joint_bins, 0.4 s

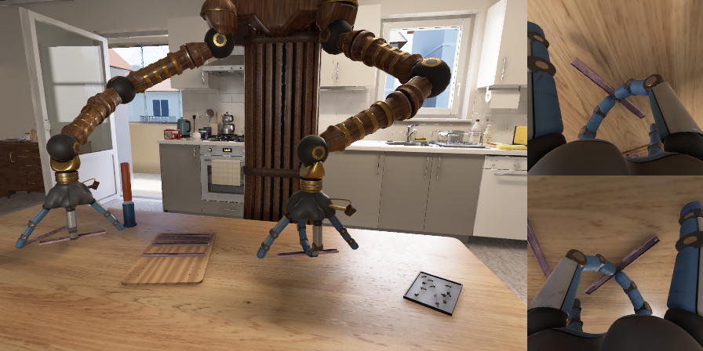R joints 67 65 -111 74 69 -64 -29, 635 -530 26, 0 0 -100, 70 71 0, 6, tips 0 -12 162, 132 0 168, 0 14 163, -132 0 168. L joints 46 67 -121 96 61 -64 -93, 590 197 37, 0 0 -100, 92 40 0, 6, tips 0 13 164, 137 0 165, 0 -13 164, -132 0 168. Torso joints 491. Base. Camera 1362 241 408, -96 -21 -20, -22 98 1

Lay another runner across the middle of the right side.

129 129 128 131 128 127 129 0 128 128 128 127 128 127 128 128 127 128 128 128 120 115 141 125 118 114 188 0 128 128 128 128 128 128 128 128 128 128 128 128 128 128 128 128
